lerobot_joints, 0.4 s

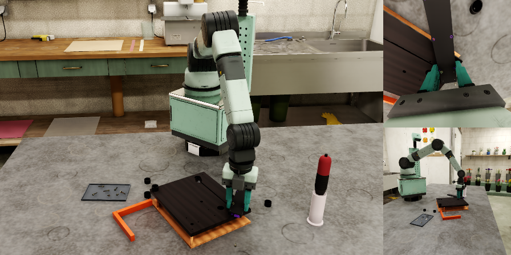R joints -45 59 6 88 -10 34 33, 353 376 66, 0 -2 -100, -41 91 -1, 41. Camera 1141 840 712, -71 -58 -40, -63 78 0
{"j1.pos": -45.1, "j2.pos": 58.6, "j3.pos": 6.2, "j4.pos": 88.3, "j5.pos": -10.4, "j6.pos": 34.0, "j7.pos": 33.0, "grip.pos": 43}

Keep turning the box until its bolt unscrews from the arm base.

{"j1.pos": -41.9, "j2.pos": 58.5, "j3.pos": 10.5, "j4.pos": 89.6, "j5.pos": -16.4, "j6.pos": 33.5, "j7.pos": 19.2, "grip.pos": 33}
